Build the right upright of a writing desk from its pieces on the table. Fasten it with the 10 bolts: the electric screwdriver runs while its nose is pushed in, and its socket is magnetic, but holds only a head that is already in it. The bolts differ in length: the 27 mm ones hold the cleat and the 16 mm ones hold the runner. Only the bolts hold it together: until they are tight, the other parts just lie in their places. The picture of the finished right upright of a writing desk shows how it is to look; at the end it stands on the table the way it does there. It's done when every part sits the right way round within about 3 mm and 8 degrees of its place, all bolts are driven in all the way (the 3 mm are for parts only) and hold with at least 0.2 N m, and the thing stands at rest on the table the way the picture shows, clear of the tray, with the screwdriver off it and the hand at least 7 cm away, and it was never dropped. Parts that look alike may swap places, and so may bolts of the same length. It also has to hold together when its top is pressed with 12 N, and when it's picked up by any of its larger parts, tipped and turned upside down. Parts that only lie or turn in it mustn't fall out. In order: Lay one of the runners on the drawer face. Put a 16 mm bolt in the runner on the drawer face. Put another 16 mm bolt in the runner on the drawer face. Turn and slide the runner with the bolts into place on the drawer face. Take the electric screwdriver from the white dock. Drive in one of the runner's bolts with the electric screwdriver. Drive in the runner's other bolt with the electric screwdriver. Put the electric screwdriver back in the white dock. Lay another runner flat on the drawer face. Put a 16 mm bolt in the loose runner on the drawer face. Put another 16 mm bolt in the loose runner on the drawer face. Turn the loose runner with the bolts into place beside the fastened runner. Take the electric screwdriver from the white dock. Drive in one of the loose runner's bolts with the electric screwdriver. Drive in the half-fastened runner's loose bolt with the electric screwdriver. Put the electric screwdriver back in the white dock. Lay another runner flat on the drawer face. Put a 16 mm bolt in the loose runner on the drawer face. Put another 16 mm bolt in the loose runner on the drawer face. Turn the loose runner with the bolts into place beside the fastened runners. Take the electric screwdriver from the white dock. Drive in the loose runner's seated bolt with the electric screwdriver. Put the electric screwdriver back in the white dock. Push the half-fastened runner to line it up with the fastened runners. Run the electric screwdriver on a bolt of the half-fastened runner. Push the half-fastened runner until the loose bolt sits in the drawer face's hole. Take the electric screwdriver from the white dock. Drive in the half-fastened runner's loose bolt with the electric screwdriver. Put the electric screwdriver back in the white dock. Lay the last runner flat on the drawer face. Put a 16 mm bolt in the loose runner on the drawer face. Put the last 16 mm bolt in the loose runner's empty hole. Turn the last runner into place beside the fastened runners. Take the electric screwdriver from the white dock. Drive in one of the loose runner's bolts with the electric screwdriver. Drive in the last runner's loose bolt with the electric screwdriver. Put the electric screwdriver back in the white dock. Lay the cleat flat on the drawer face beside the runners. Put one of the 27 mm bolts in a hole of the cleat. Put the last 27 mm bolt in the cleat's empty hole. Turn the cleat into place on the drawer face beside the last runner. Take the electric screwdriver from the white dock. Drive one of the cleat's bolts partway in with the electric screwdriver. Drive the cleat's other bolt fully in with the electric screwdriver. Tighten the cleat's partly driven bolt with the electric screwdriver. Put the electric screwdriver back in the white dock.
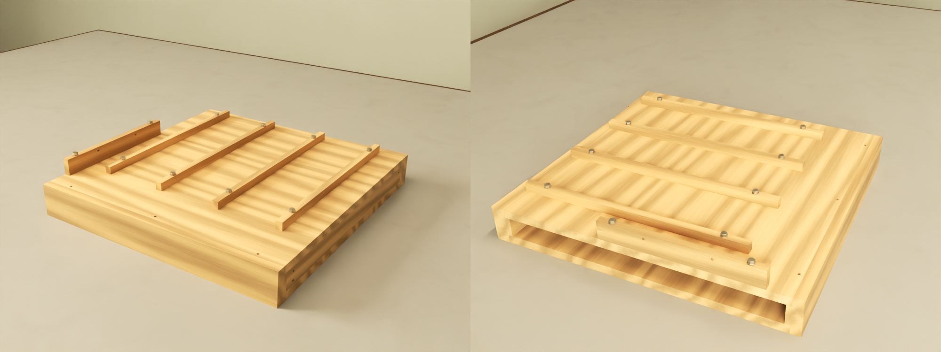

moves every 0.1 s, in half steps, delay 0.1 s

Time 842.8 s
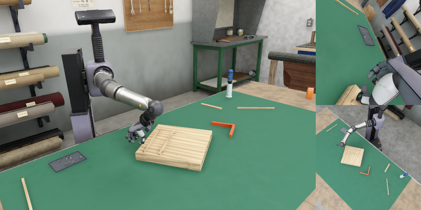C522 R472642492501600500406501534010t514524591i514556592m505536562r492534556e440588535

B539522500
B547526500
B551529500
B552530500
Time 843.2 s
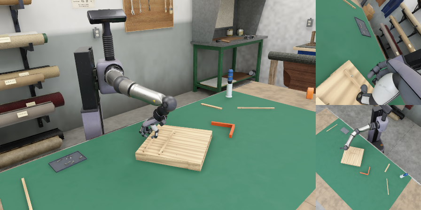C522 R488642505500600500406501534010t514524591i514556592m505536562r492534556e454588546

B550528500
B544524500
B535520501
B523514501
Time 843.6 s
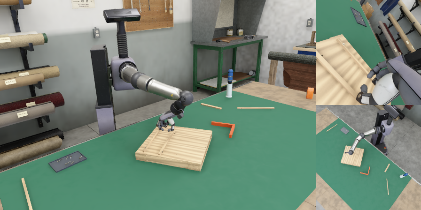C522 R507642520500600500406500534010t514524591i514556592m505536562r492534556e473588561

B511506500
hold
hold
hold
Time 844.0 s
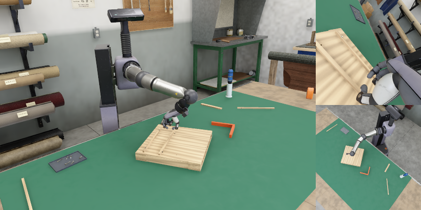C522 R511642523500600500406500534010t514524591i514555592m505536562r492534556e479588566

hold
hold
hold
hold
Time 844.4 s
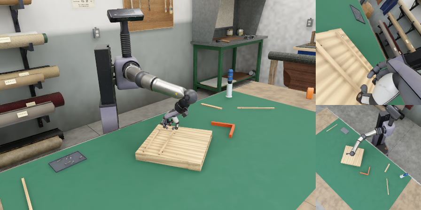C522 R511642523500600500406500534010t514524591i514556592m505536562r492534556e479588566

hold
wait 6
R496504503
R494522504
R490540502
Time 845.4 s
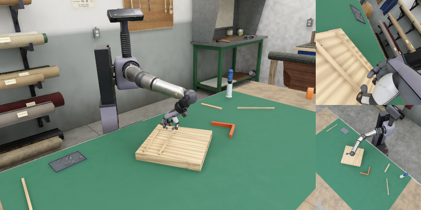C522 R511642523500600500406500534010t514524591i514556592m505536562r492534556e479588566

R490548502500502500500
R493544501
R495530502
hold
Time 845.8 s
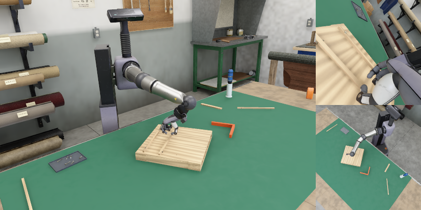C522 R509650523500600500406500535010t514524591i514556592m505536562r492534556e479589566

hold
hold
R499498502
hold
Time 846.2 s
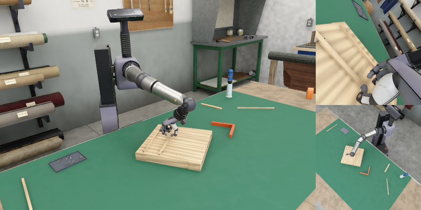C522 R509651523500600500406500535010t514524591i514556592m505536562r492534556e479590566

hold
hold
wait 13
R498506504500502500500
R496516504500504500500
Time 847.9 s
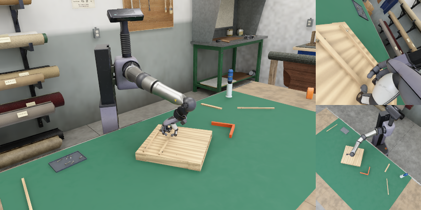C522 R509651523500600500406500535010t514524591i514556592m505536562r492534556e480590566

R496522504500506500500
R496522504
R498516504
hold
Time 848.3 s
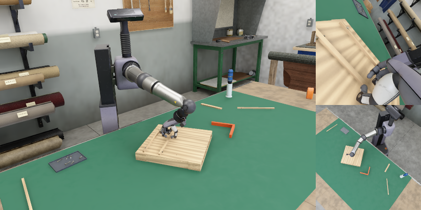C522 R509654523500600500407500537010t514524591i514556592m505536562r492534556e481590566

hold
hold
hold
hold
hold
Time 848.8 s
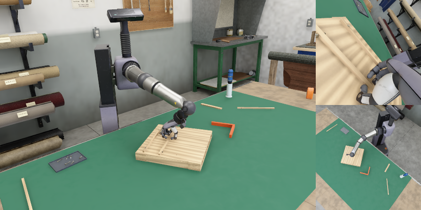C522 R509655523500600500407500538010t514524591i514556592m505536562r492534556e481590567

hold
R498500504
hold
R498502504
R499502502
R499502502
R499502502t500501500i500499500
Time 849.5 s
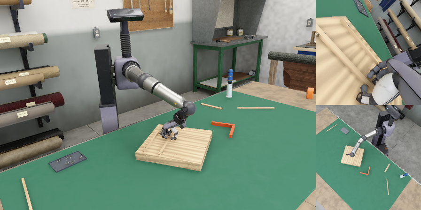C522 R509656523500600500407500538010t514524591i514555591m505536562r492534556e482590567

Rt500504499i500497499m500500499r500500499
Rt501506498i501494498m500500497r500500497
hold
Rm500500497
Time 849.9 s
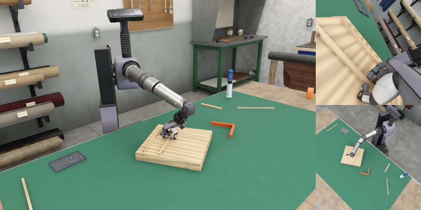C522 R509656523500600500407500538004t515528589i515552590m505536560r492534554e482590567

Rt500503499i500498500m500500497r500500498
Rr500500498
R498500504t500503500i500498500m500500497r500500498
Ri500497500r500500498
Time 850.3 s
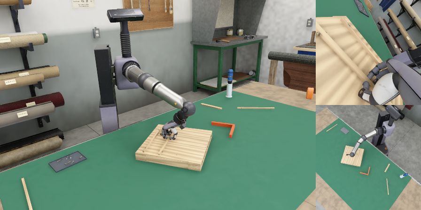C522 R509656523500600500407500538000t515530589i515550590m505536557r492534551e482590567

R498502504t500503499m500500497r500500498
Rr500500498
Rt500502500i500498500m500501498r500501498
R501500503t500504499i500497499
Rm500501499
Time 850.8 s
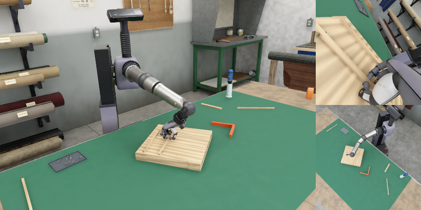C522 R509656523500600500407500538000t515530589i515549590m505536554r492534549e482590567

Rr500501499
R499502502i501496499
hold
Rr499501499
R499500502
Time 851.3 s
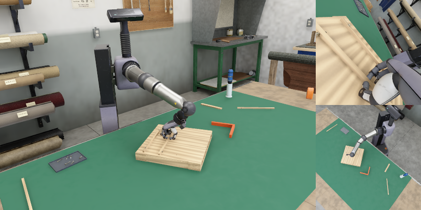C522 R509656523500600500407500538000t515531589i516549590m505537553r492535547e482590567

hold
hold
hold
hold
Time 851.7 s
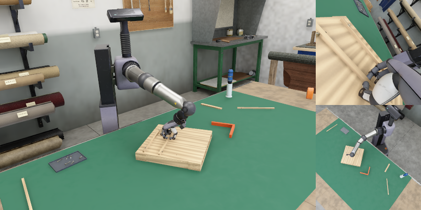C522 R509656523500600500407500538000t515531590i516549590m505537553r491536546e482590567

hold
hold
Rt501504498e565452535
hold
R500500500
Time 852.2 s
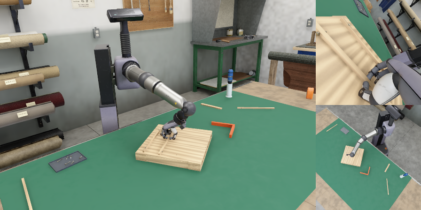C522 R509656524500600501407499537000t515530589i516549590m505537553r491536546e483590567

Rt500505499
hold
R498500499498500499500i500496499
hold
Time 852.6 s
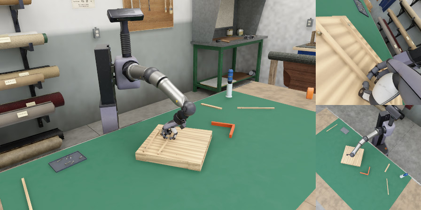C522 R509656523500600500407500538000t515531590i516549590m505537553r491536546e490584571

hold
hold
hold
hold
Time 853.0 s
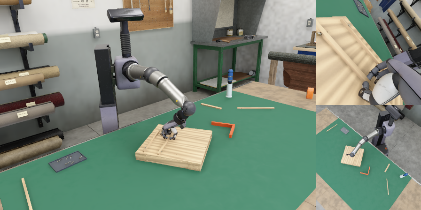C522 R509656523500600500407500538000t515531590i515549590m505537553r491536546e490584571

hold
hold
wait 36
R499500502
R499494502
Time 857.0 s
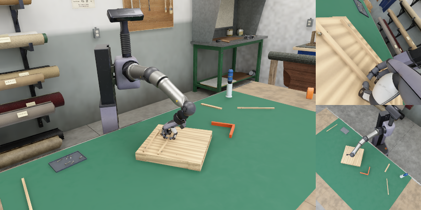C522 R509656523500600500407500538000t515531590i515549590m505537553r491536546e490584571

R499490502497500496500
R498484504496500489500i501495498
R497482505493500483500
R496484504491500478500e472438502
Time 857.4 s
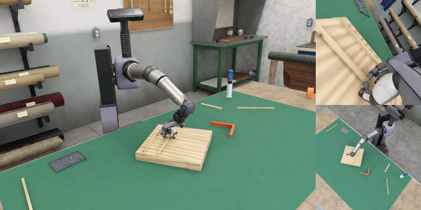C522 R509655523503600499407503538000t515531590i515549591m505537553r491536546e489582571

R496486504490500475500t501505498e479434510
R494488504489500472500
R494488504489500472500e487438518
R492488503489500472500e489442521
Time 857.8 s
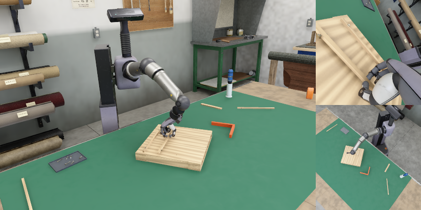C522 R509653523517598493409518537000t515531590i516549591m505537553r491536546e485571572

R495488502488500474500
R496488503488500474500e490456520
R496490503490502479500
R497492501494502486500
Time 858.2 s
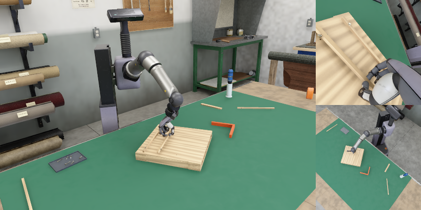C522 R509651523531594488412533535000t515531590i516549591m505537553r491536546e483563575

hold
hold
hold
hold
hold
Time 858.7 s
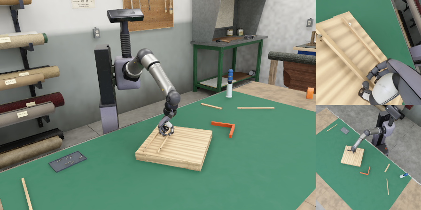C522 R509651523535593486414538535000t515531590i516549591m505537553r491536546e482560576

hold
E505502
E526507
Ri501495497 E558516
E590525
E610531
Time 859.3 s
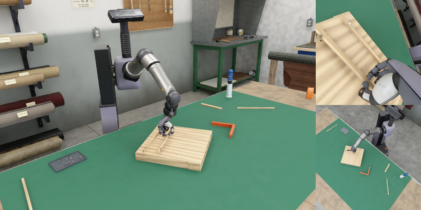C522 R509651523535593486414538535000t515531590i516549591m505537553r491536546e482560576

E613531
E596526
E564517
hold
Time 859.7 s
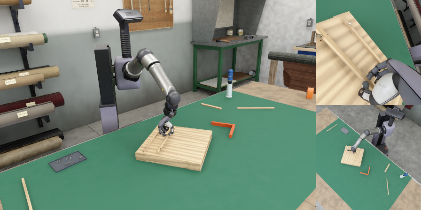C522 R509651523535593486414538535000t515531590i516549591m505537553r491536546e482560576

hold
hold
hold
hold
hold
